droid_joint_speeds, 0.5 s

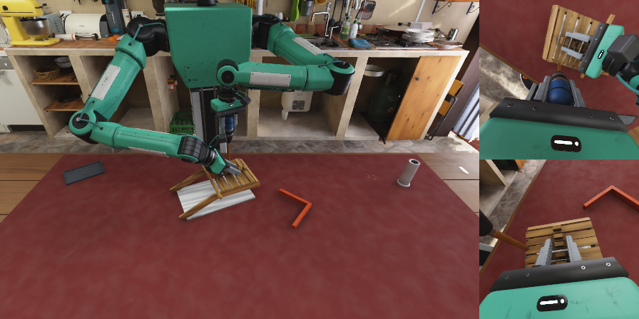R joints 46 36 -74 104 -91 51 -50, 469 10 98, -13 74 -66, 98 18 0, 30. L joints 78 21 -87 122 -100 95 117, 396 4 231, 0 0 -100, 29 -96 0, 36. Torso joints 693. Base. Camera 1194 -165 700, -77 21 -60, 25 97 1

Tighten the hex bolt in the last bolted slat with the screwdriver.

[0.00, 0.01, 0.00, 0.01, -0.01, 0.00, 0.01, 0.73, 0.04, 0.00, 0.04, 0.02, 0.06, 0.03, 0.02, 0.76, 0.001, 0.000, 0.000, 0.000]
